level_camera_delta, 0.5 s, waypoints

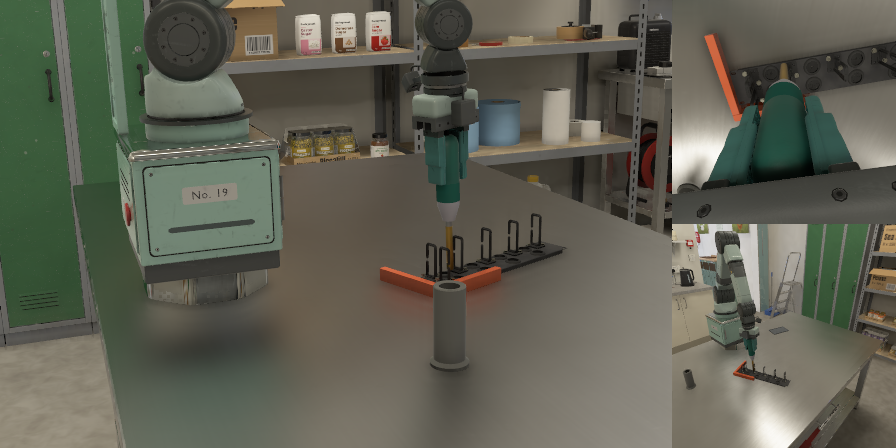R 160 284 1330, 3 100 3, 76 -5 65, 36. Camera 449, -1 26 97, 100 3 0

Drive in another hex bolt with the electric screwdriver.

R497498492506500497490
